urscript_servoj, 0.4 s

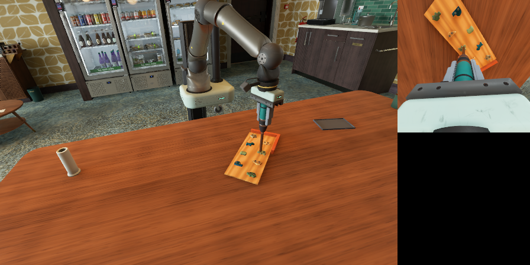R joints 3 42 21 78 -15 62 -83, 639 113 162, 0 2 -100, -97 -24 0, 33. Torso joints 472. Base. Camera 1218 -241 522, -84 15 -53, 22 97 -8
servoj([0.0506, 0.7391, 0.3738, 1.3681, -0.2626, 1.0818, -1.4544])
rq_move(179)
set_torso([0.472])
set_base([0.000, 0.000, 0.0000])

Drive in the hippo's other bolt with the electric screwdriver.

servoj([0.0526, 0.7492, 0.3738, 1.3757, -0.2618, 1.0596, -1.4544])
rq_move(202)
